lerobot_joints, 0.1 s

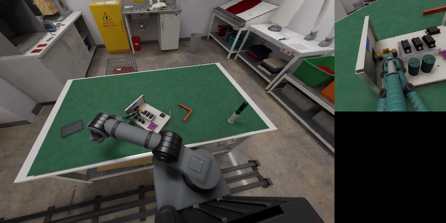R joints -48 -12 78 75 -95 95 95, 566 285 59, 65 -68 -34, -51 -72 47, 9. Torso joints 707. Base. Camera 12 153 773, 58 -13 -80, -22 -98 0
{"j1.pos": -48.3, "j2.pos": -12.2, "j3.pos": 77.7, "j4.pos": 75.4, "j5.pos": -95.3, "j6.pos": 95.0, "j7.pos": 95.1, "grip.pos": 7, "t1.pos": 707.3, "forward.pos": 0.0, "left.pos": 0.0, "turn_left.pos": 0.0}

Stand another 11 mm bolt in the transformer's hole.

{"j1.pos": -48.3, "j2.pos": -12.1, "j3.pos": 77.7, "j4.pos": 75.4, "j5.pos": -95.3, "j6.pos": 95.0, "j7.pos": 95.1, "grip.pos": 19, "t1.pos": 707.3, "forward.pos": 0.0, "left.pos": 0.0, "turn_left.pos": 0.0}
